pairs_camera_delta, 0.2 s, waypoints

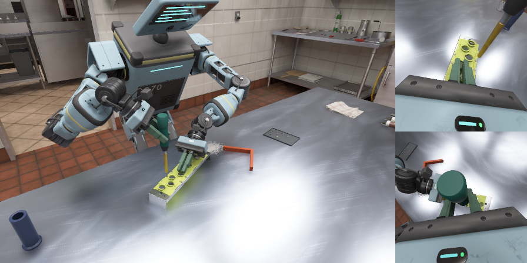R -106 15 762, 71 63 31, -6 49 -87, 29. L -56 135 850, -35 80 -49, -92 -20 35, 7. Base. Camera 601, 0 -87 -49

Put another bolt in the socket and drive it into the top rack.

R: position x=+0 y=-16 z=-9 rotation rx=+0.1 ry=+0.0 rz=+0.0 grip=-29 | L: position x=+0 y=-3 z=+1 rotation rx=+0.6 ry=+0.1 rz=-0.1 grip=+2 | base forward=+0 left=+0 turn_left=+0.0
